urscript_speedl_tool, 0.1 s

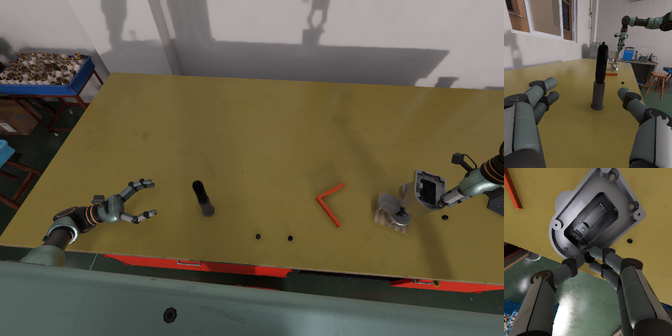R 551 586 264, 0 100 0, 91 0 41, 6, tips 0 -13 146, 12 11 147, -12 9 147. L -328 658 307, 95 -3 33, 33 0 -95, 89, tips 0 54 146, 12 -53 147, -12 -52 147. Base. Camera 799, 0 84 54, 100 0 0

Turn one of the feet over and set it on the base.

speedl(in_tool([0.000, 0.000, 0.000, 0.00, 0.00, 0.00]), a=5) # right
rq_move(240) # right
set_thumb([0.000, -0.020, 0.005]) # right
set_index([0.000, 0.016, 0.005]) # right
set_middle([0.000, 0.016, 0.004]) # right
speedl(in_tool([0.000, 0.000, 0.000, 0.00, 0.00, 0.00]), a=5) # left
rq_move(74) # left
set_thumb([0.000, 0.000, 0.000]) # left
set_index([0.000, 0.000, 0.000]) # left
set_middle([0.000, 0.000, 0.000]) # left
set_base([0.000, 0.000, 0.00])
